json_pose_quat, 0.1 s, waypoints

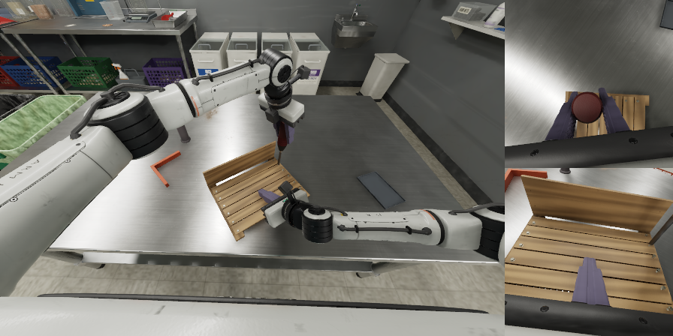R 456 -25 35, 66 43 -62, 55 -84 0, 0. L 608 -99 170, 24 -25 -94, -72 -69 0, 37. Base. Head 2 51. Camera 145 2 558, 63 2 -77, 3 -100 0
{"right": {"position": [0.456, -0.025, 0.035], "rotation": [0.123, -0.862, -0.257, -0.420], "gripper": 0.000}, "left": {"position": [0.608, -0.099, 0.170], "rotation": [0.069, 0.906, -0.385, 0.162], "gripper": 0.037}, "base": [0.000, 0.000, 0.000], "head": [0.029, 0.888]}

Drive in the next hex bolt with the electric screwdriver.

{"right": {"position": [0.456, -0.025, 0.030], "rotation": [0.121, -0.867, -0.257, -0.410]}, "left": {"position": [0.608, -0.098, 0.163], "rotation": [0.067, 0.909, -0.378, 0.159], "gripper": 0.020}, "head": [0.043, 0.888]}
